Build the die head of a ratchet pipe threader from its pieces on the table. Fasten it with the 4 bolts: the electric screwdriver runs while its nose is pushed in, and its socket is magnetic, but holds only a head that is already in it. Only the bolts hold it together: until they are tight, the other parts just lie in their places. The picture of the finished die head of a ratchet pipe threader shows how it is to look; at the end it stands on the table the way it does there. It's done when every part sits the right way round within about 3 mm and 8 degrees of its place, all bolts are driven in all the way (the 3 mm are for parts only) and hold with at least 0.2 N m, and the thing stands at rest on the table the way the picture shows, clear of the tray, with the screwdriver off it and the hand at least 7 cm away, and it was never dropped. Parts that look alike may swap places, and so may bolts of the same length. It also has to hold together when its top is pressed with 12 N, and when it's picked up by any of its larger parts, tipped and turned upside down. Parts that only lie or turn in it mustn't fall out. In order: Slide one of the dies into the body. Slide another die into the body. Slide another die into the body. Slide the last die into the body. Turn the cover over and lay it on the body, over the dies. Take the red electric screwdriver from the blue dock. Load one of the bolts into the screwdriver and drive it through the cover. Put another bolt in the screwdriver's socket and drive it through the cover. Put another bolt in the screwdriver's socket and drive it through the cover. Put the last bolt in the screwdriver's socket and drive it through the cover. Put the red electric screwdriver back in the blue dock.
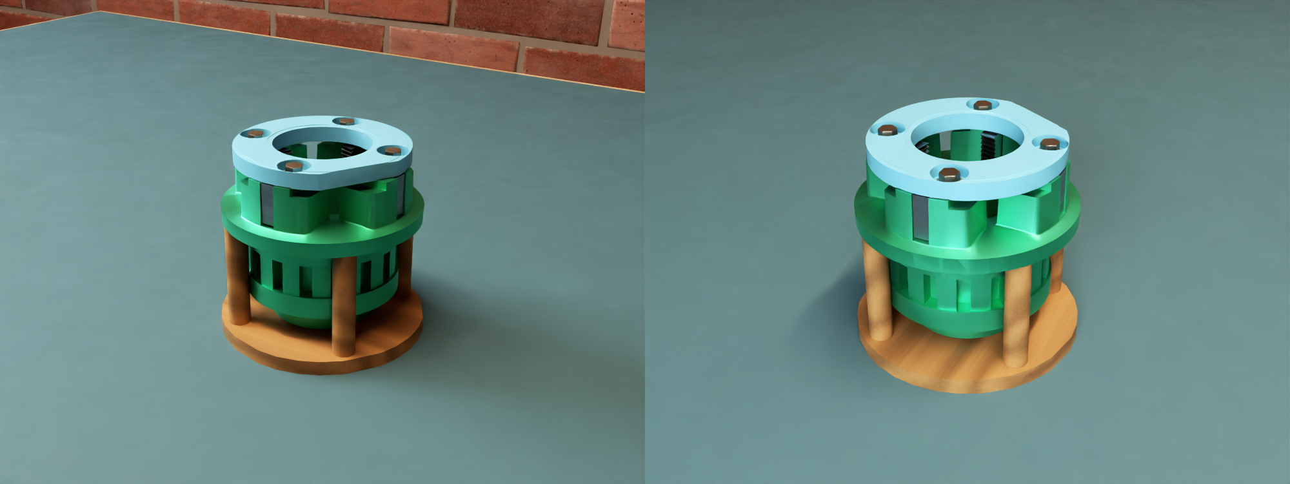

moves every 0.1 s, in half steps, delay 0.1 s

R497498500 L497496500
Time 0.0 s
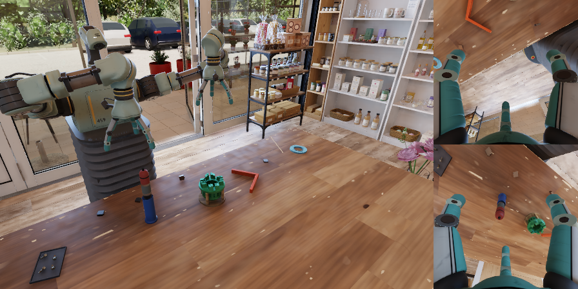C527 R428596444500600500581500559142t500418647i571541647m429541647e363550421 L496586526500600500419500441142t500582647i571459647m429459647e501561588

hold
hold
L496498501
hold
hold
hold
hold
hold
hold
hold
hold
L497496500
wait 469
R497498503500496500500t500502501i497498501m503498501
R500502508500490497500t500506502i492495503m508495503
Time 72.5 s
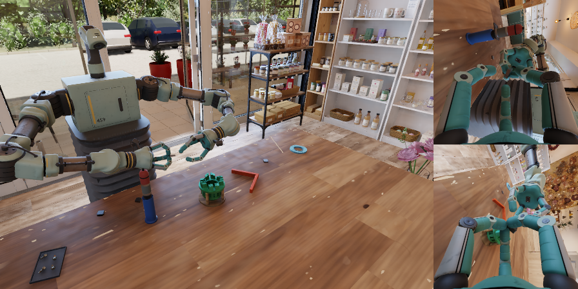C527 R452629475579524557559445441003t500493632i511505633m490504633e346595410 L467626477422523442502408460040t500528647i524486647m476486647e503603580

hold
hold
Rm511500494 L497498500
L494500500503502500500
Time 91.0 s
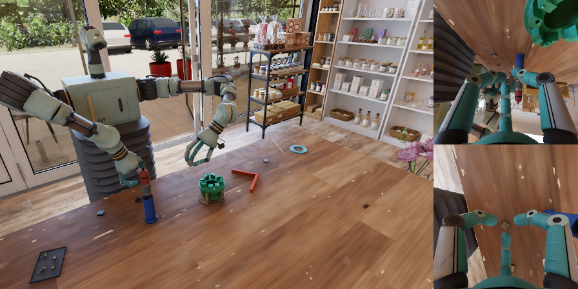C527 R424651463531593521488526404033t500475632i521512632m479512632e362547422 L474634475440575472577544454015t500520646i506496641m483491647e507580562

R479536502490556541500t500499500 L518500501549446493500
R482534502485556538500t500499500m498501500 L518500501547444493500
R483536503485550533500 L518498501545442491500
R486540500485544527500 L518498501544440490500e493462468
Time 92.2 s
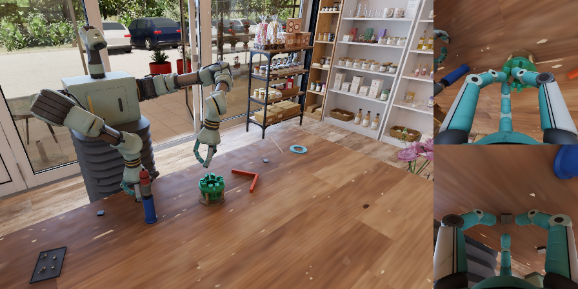C527 R418668462500600500434500425037t500474632i523513633m476514632e381561427 L486636475480598493561518577015t500520646i506496641m483491647e503562549

R497498500 L513510498517448483500
L508516500513460487500
L503522500508476491500
L500524500504488496500m509512493
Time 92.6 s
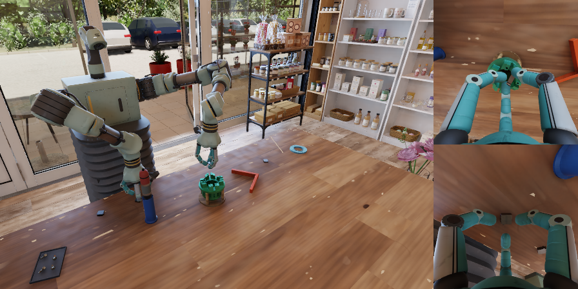C527 R418668462500600500434500425037t500474632i523513633m476514632e381560428 L489639475491600499535504593015t500520646i506496641m483491647e502560544

L499520501
L499514501m509512494
L497506503
hold
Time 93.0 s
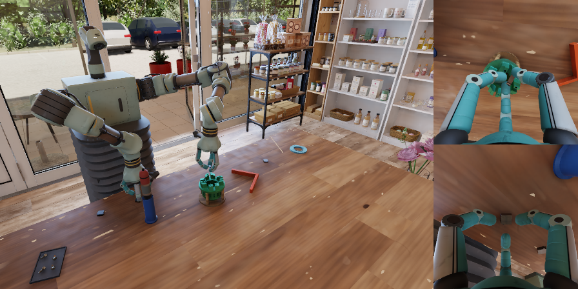C527 R418668462500600500434500425037t500474632i523513633m476514632e381560428 L490643475492600500532503595014t500520646i506496641m484491646e502562542

hold
hold
hold
hold
hold
hold
hold
hold
hold
hold
hold
hold
hold
hold
hold
hold
hold
hold
hold
hold
hold
hold
hold
hold
hold
hold
hold
hold
Lm508511494
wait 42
Lm508511495
hold
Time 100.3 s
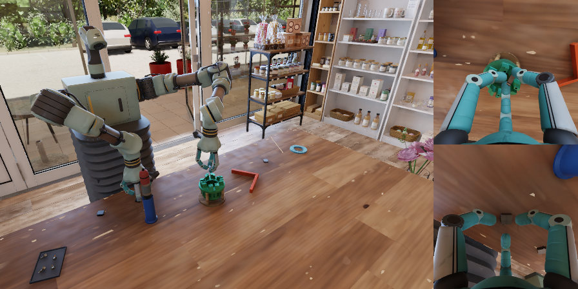C527 R418668462501600500434500425037t500474632i523513633m476514632e381560428 L490643475492600500533503595015t500520646i506496641m484491646e502562542

hold
hold
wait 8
L496500499501502499500
L494502497506504497500
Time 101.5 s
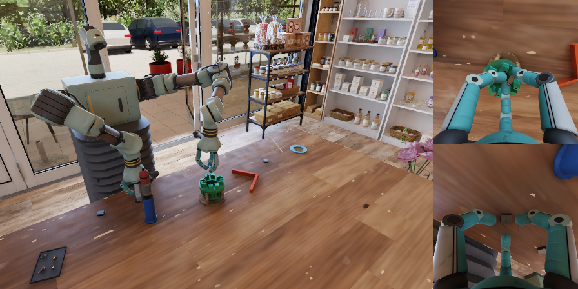C527 R418668462501600500434500425037t500474632i523513633m476514632e381560428 L490643475492600500533503595015t500520646i506496641m483491646e502562542

L493506496508506494500
L490506496511508494500
L490506496
L491504497503504500500
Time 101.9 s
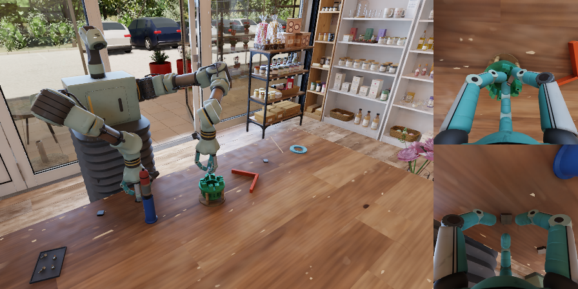C527 R418668462501600500434500425037t500474632i523513633m476514632e381560428 L489645475495600505536497593015t500520646i506496641m483491646e501561538

L494502500499500507500
L496500501496500513500
L499498501495500520500
L500498500493500524500
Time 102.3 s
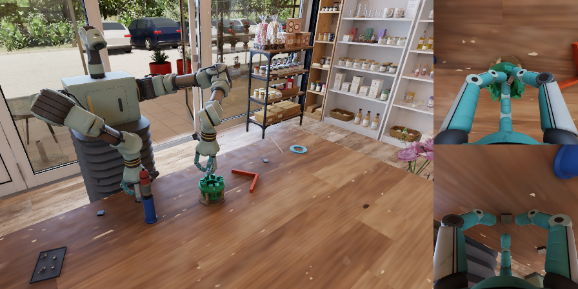C527 R418668462501600500434500425037t500474632i523513633m476514632e381560428 L488646474490599505537499593015t500520646i506496641m483491646e501563538

L501498501493500527500
L504498501493500530500
L506498503493500530500
L507500504493500527500
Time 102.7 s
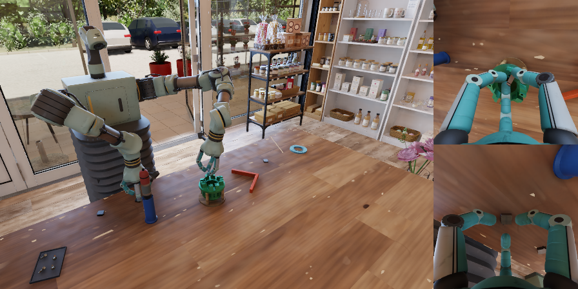C527 R418668462501600500434500425037t500474632i523513633m476514632e381560428 L489646474473596501537510593015t500520646i506496641m483491646e503567541

L504502504496500518500
L503504503497500509500
L499506501500500500500
L497508500501500496500
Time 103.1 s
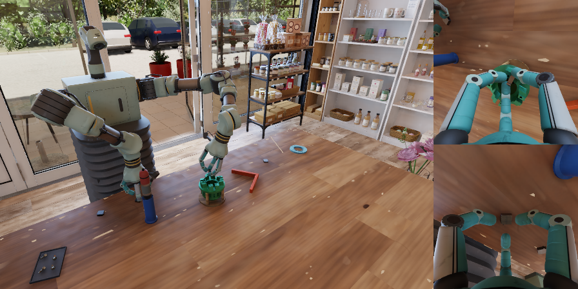C527 R418668462501600500434500425037t500474632i523513633m476514632e381560428 L490647475463593498535516592015t500520646i506496641m483491646e504571543

L494508500
L496510501500500497500
L496508501
L499508501m509511494
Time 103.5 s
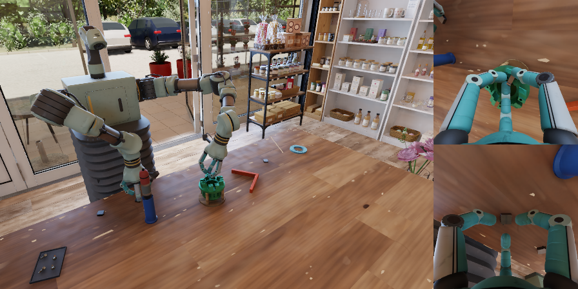C527 R418668462501600500434500425037t500474632i523513633m476514632e381560428 L489649475465593499535515592015t500520646i506496641m483491646e504572543

L497506500e497500489
L497506500
L497504500
L499496501
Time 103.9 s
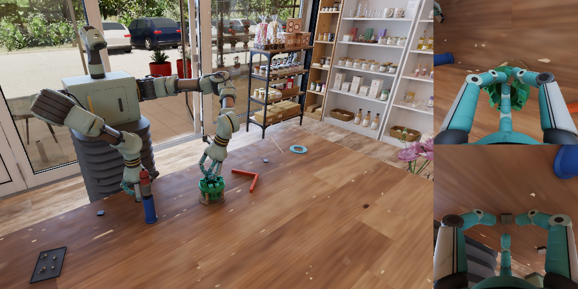C527 R418668462501600500434500425037t500474632i523513633m476514632e381561428 L489650474465594499536515592014t500520646i506497641m483491646e504572542

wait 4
Li499500500
hold
Lt500493497i501499501m506510496
Lt500494498i503498502m505508497
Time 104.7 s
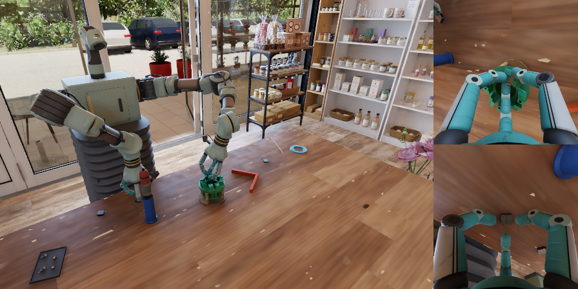C527 R418668462501600500434500425037t500474632i523513633m476514632e381561428 L489650475465594499536515592015t500520646i506496641m484491646e504572542

L496498501t500495498i504498502m504507497
L496500501t500496499i505498503m504506498
L496502501i504498502m503505498
Lt500496499
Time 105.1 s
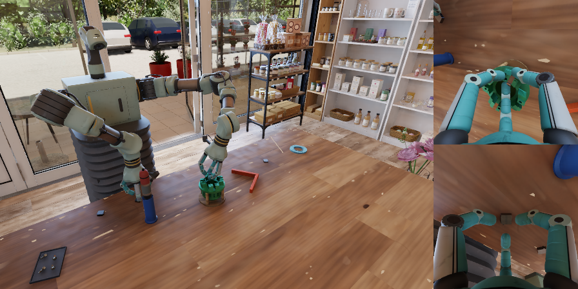C527 R418668462501600500434500425037t500474632i523513633m476514632e381561428 L489650475465594499535515592018t500520647i509494643m483490647e504572543

Lt500498499i501500500m502502499
Lt500499500i498501499m500501500
Lt500501500i499500499m499500500
L497498500t500502500i501499500m498499500
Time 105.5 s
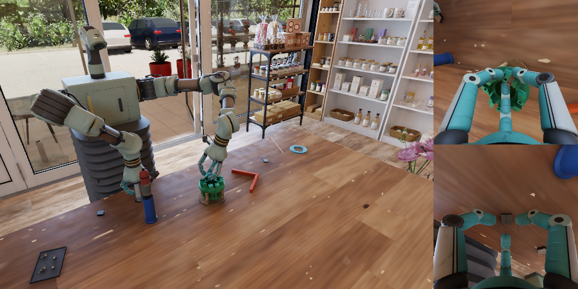C527 R418668462501600500434500425037t500474632i523513633m476514632e381561428 L489650475465594499535515592020t500521647i511494644m483490647e504572543

hold
hold
Lm499500500
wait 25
L499496501499500499500
L499494504489496494500
L501492507480494492500
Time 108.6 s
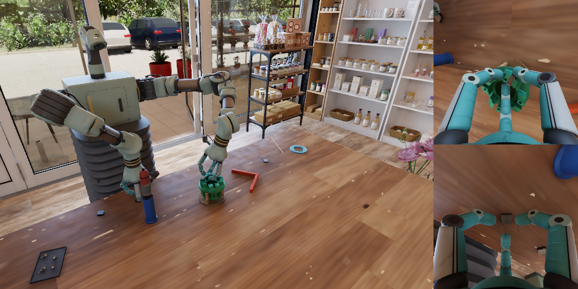C527 R418668462501600500434500425037t500474632i523513633m476514632e381561428 L489651475465594498536515592024t500523647i512493644m481489647e504572543

L501490507473492490500
L501488507473494490500t500503500i502499500m497499500
L499490501482496493500
L497494497t500502500i502499500
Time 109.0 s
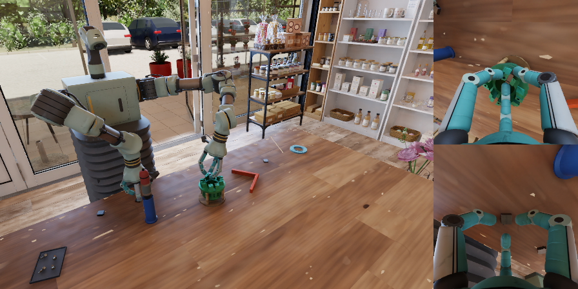C527 R418668462501600500434500425037t500474632i523513633m476514632e381561428 L490650475470594484533526591025t500524647i512493644m480488647e506573553

L497496492t500500499i505497501
L497498492t500499500i506497502
L497498494i506497502
L499498496
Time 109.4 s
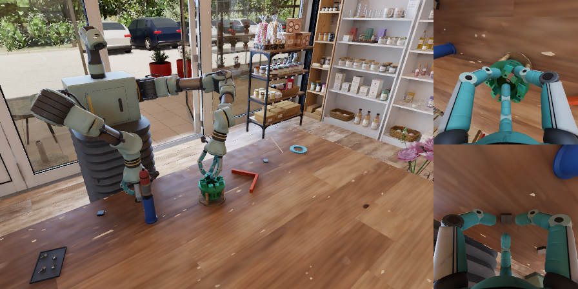C527 R418668462501600500434500425037t500474632i523513633m476514632e381561428 L490649474472594480533529590031t500525647i517490645m478488647e506573554

hold
L499498496
Lt500499499
hold
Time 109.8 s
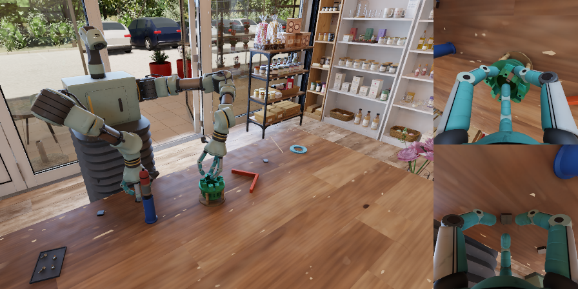C527 R418668462501600500434500425037t500474632i523513633m476514632e381561428 L491649474472594480533529590034t500526647i520488646m478488647e506573553

L497496503
L496494507
L497488509t500498499
L499478507
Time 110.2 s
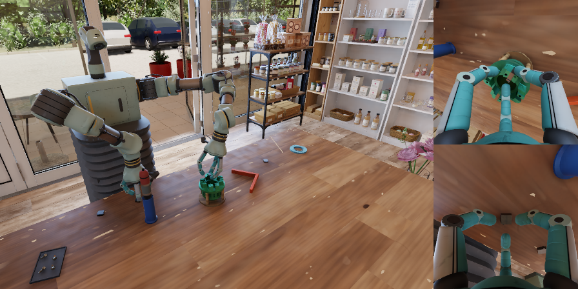C527 R418668462501600500434500425037t500474632i523513633m476514632e381561428 L491649474472594480533529590034t500526647i520488646m478488647e506573553

L501468504
L504460501t500500501
L510460504i501499500
L511466506
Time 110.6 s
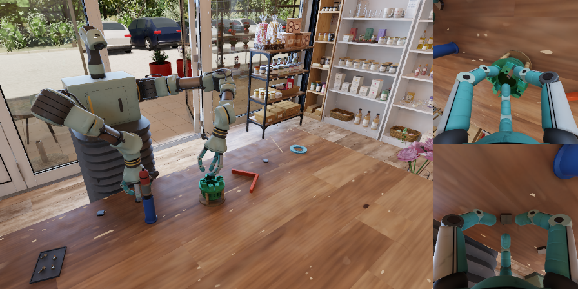C527 R418668462501600500434500425037t500474632i523513633m476514632e381561428 L491645475472594480533529590033t500524646i520488646m478488647e506571555

L509480506
hold
L499496501
hold
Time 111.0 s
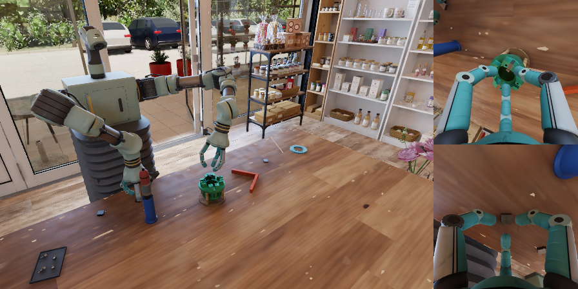C527 R418668462501600500434500425037t500474632i523513633m476514632e381561428 L493641475472594480533529590034t500525647i521488646m478488647e506569556

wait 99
R497502500
R497504500
R496508501
R496508501
R496510501
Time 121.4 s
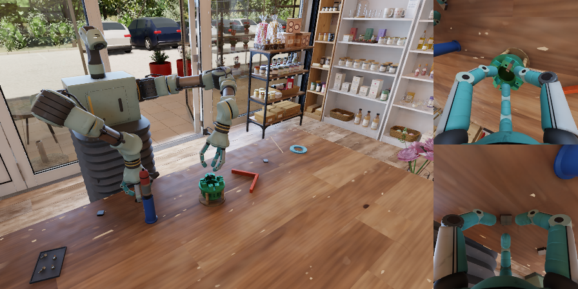C527 R418669462501600500434500425037t500474632i523513633m476514632e381561427 L493641475472594480533529590034t500525647i521488646m478488647e506569556

R496510499e497524492
R496510499
R496510499500502500500e491530486
R496510501
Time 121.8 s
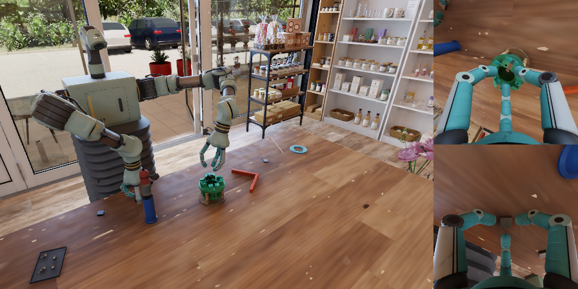C527 R418672462500600500434500425037t500474632i523513633m476514632e381564426 L493641475472594480533529590034t500525647i521488646m478488647e506569556

R496512501
R497512500
R497512500
R497512500
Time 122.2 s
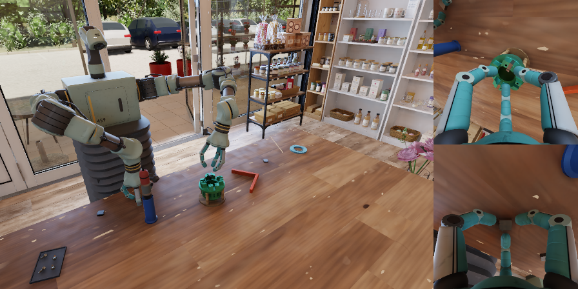C527 R418674462500600500433500426037t500474632i523513633m476514632e381568425 L493641475472594480533529590034t500525647i521488646m478488647e506569556

R497510500
R497508500
R497498500m500500501
hold
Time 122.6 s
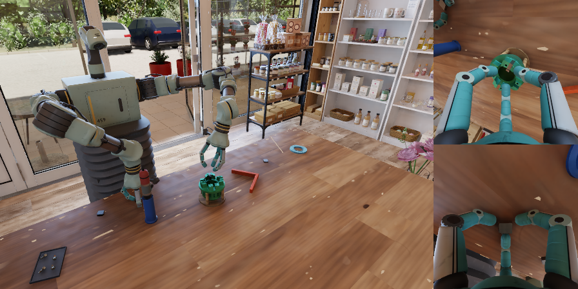C527 R418676462500600500433500426037t500474632i523513632m476514632e381569425 L493641475472594480533529590034t500525647i521488646m478488647e506569556

Rt500499501i501501501
hold
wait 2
Rt500502500i499499500m501499501
Rt500505500i496498500m504498500
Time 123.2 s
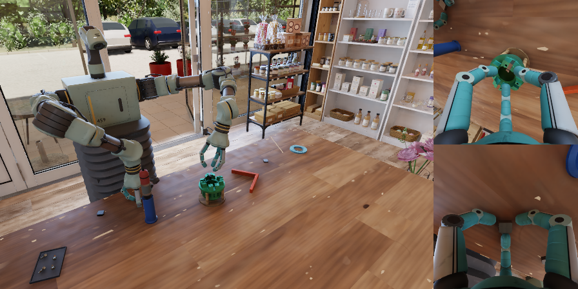C527 R418676462500600500433500426037t500473633i523513632m477513632e381569425 L493641475472594480533529590034t500525647i521488646m478488647e506569556

R499498501
R499498501t500504500i496498500m504498500
Rt500503500i496498500m504498500
Ri496497500m504498500
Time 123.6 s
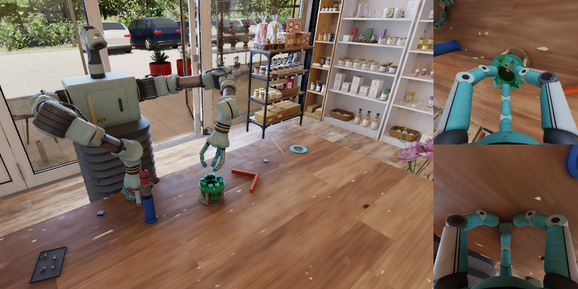C527 R418676462500600500433500426028t500478632i519511632m481511632e381569425 L493641475472594480533529590034t500525647i521488646m478488647e506569556

Rt500503500i496497500m504498500
Rt500503500i500499500m499500500
R497500500t500500499i498499499m502499499
Rt500505496i491495494m509495494
Rt500509494i485492490m515491490
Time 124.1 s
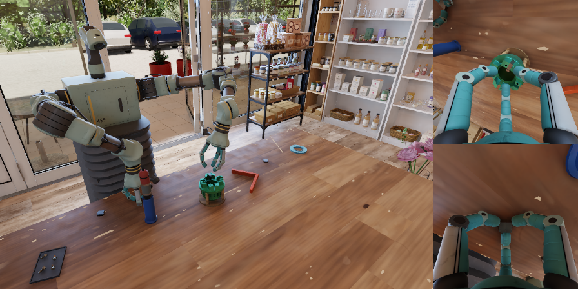C527 R418675462500600500433500426024t500480633i517510633m482510633e381569425 L493641475472594480533529590034t500525647i521488646m478488647e506569556

Rt500512493i484491488m516491489
hold
Rt500512492i486492490
Re489524489
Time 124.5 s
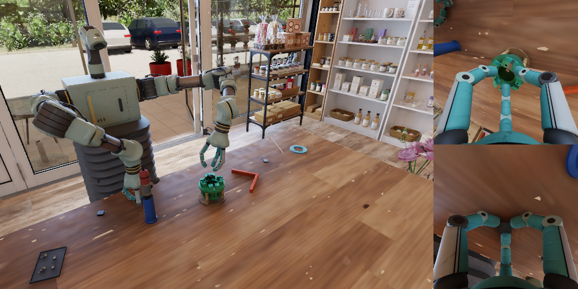C527 R418675462500600500433500426021t500480632i515509631m484509631e381569425 L493641475472594480533529590034t500525647i521488646m478488647e506569556

hold
hold
Ri487491491m515491490
hold
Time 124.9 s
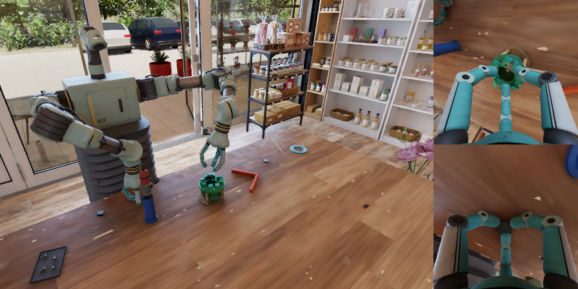C527 R418676462500600500433500426021t500480632i515509631m484510631e379571424 L493641475472594480533529590034t500525647i521488646m478488647e506570556

hold
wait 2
Rm514490490
hold
Ri487491492
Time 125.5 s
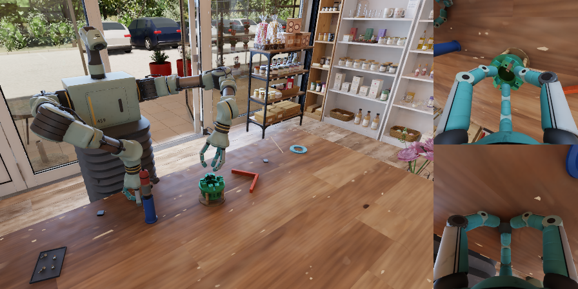C527 R418676462500600500433500426021t500480632i515509631m484509631e379571424 L493641475472594480533529590034t500525647i521488646m478488647e506570556

hold
Rt500512491
hold
hold
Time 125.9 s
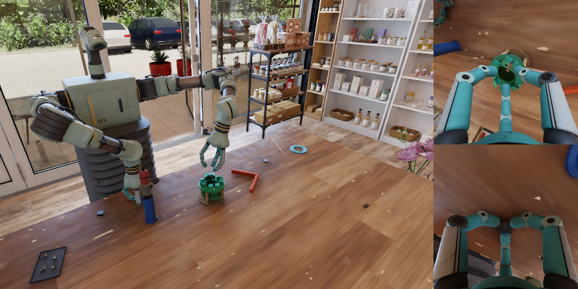C527 R418675462500600500433500426021t500480632i515509631m484509631e379571424 L493641475472594480533529590034t500525647i521488646m478488647e506570556

Rt500513491
Ri488491492
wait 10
Rt500513490
hold
Ri489491493
hold
hold
hold
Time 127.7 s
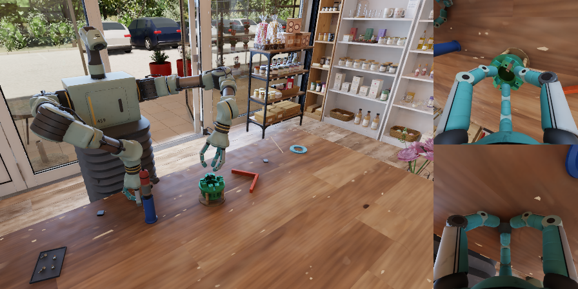C527 R418676462500600500433500426021t500480632i515508631m484509631e379571424 L493641475472594480533529590034t500525647i521488646m478488647e506570556

hold
Ri489491493
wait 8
Rt500514490
hold
hold
hold
hold
Rt500514489i489490493
hold
hold
Ri489491493m513491491
hold
hold
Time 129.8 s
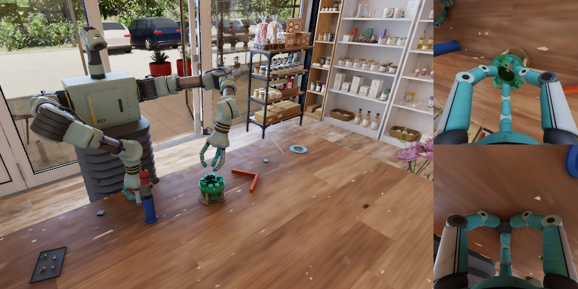C527 R418676462500600500433500426021t500480632i516508631m484509631e379571424 L493641475472594480533529590034t500525647i521488646m478488647e506570556

hold
hold
hold
Rm513490491
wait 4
R497494503 L496496501500502500500
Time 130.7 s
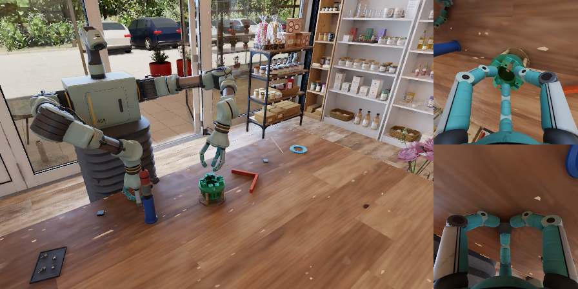C527 R418676462500600500433500426021t500480632i515508631m484508631e379571424 L493641475472594480533529590034t500525647i521488646m478488647e506570556

R496486501 L496496501499504499500
R497474503 L494494500497508497500
R499460501 L493494501496510499500
R496444507500502500500 L490492501494514497500
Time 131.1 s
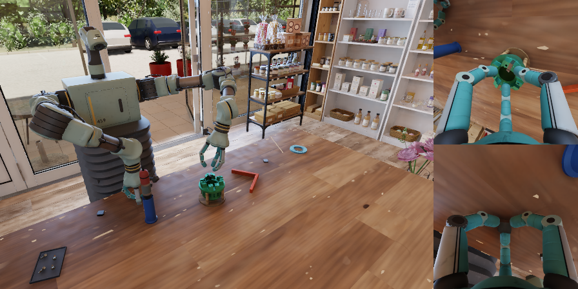C527 R418673462500600500433500426021t500480632i515508631m484508632e379570424 L493640475472594480536529589034t500525647i521487646m478488647e506569556

R494430511501508499500 L492492503493516499500
R490418521503516497500i489491494 L490490501493520496500
R488408530504524496500 L490490501493520496500
R488408535507534496500 L487490502493522496500
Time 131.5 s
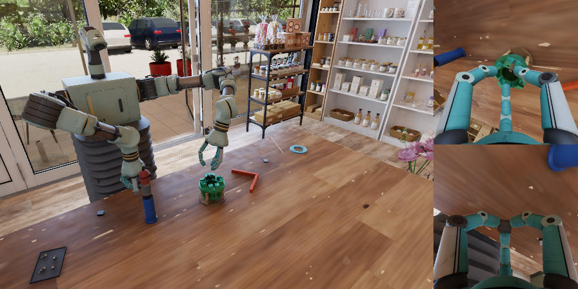C527 R417660464502600500428502430021t500480632i515508632m484508632e376562424 L492639475471593479546532583034t500525647i521487646m478488647e506570557

R492414534510542493500i489491493 L487488502490526496500t500501500i501500501
R500430528511550491500 L483486503486536494500
R510442518514558491500 L480482503482546493500i501500500
R520454511515564493500 L477480503477556492500
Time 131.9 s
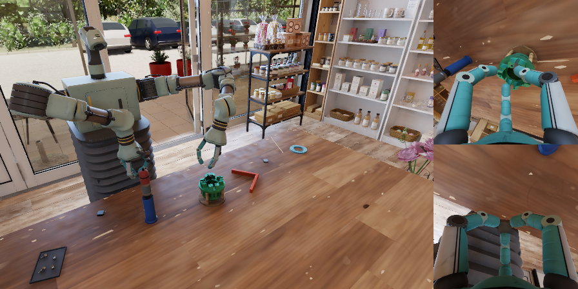C527 R417646470507600505412509453021t500480632i515508632m483508632e370554423 L490638476470593478561536570035t500525647i522487647m478488647e506569558

R526458505518568493500 L475478503474564489500m500499500
R528462503521570493500m514491491 L472478503473568487500
R528462503523570494500e477510483 L470476504472568486500e500494506
R527464504524570496500t500514488 L470476504470568488500
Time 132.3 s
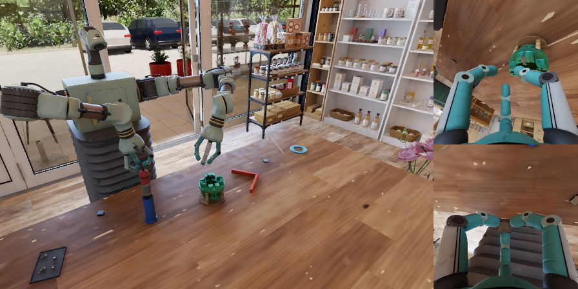C527 R422638471516598512401516495021t500480632i515508632m484508632e365555420 L485634476467591476585540534035t500526647i522487647m478487647e506570560

R528464505524570496500 L472474506469568486500t500501500i501499500m499500500
R528464505528572497500 L472476506469570486500
R530460504530570498500m514491490 L472476503467570485500
R531460503533570498500t500513490 L472476503467568485500
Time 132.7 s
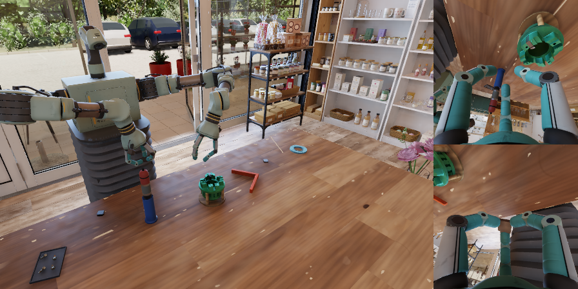C527 R428632472525595519410515541020t500481631i515508632m484508632e362557418 L480630477464589473593534487037t500526647i523487647m477487647e506569562

R531462503531568500500 L470476504467568485500t500501500
R531462503533566501500 L470476504467568485500
R530464504534564503500 L469474503466566483500
R531474500535560504500i489490492m514491489e494522492 L470474502466566483500
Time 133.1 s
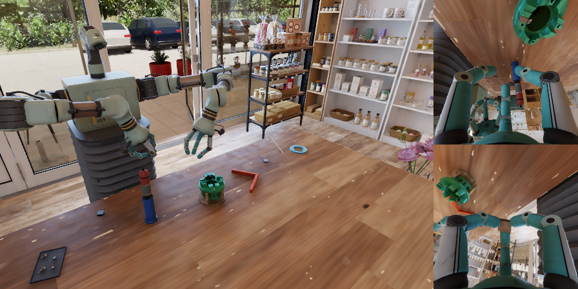C527 R434625473534591525436503577020t500481631i515508632m484508632e360560416 L475626477461587471580517443038t500527647i523487647m477487647e506569564

R532488493535558504500 L470474502464564482500i501500500m499499500
R537510483533552504500 L472476503464564482500
R541532473530546504500 L470476504464564482500
R542548474524536504500 L472480503466562483500e499498501
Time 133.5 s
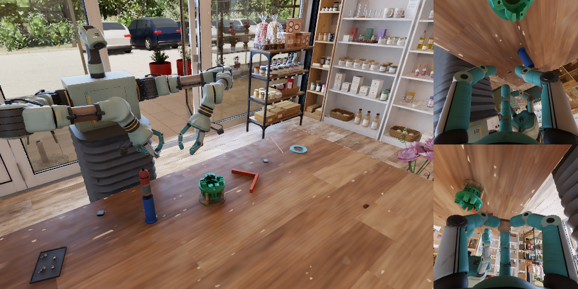C527 R442624471542585531467483593020t500481631i515508632m484508632e359565414 L471622478458585468551493414039t500527647i524487647m476486647e506570566

R542556477517526503500 L469484500467556485500
R534552488510516501500 L467498493473544487500
R524542498506510500500 L463508489482532490500
R514528506m514492489 L466522483489518494500
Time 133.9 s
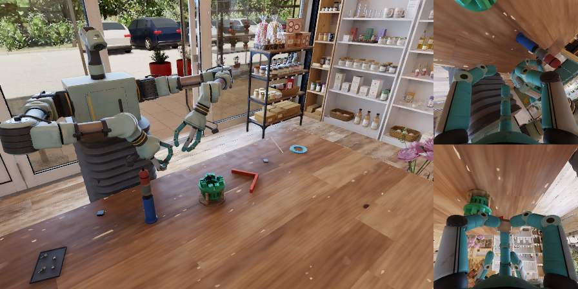C527 R449634467545583533483472594020t500481631i515508632m484508632e361576414 L465620477455583467519472406039t500527647i524487647m476486647e506570566

R507518507 L467528482
R503508503 L474524486499502499500
L482516490
L489506494
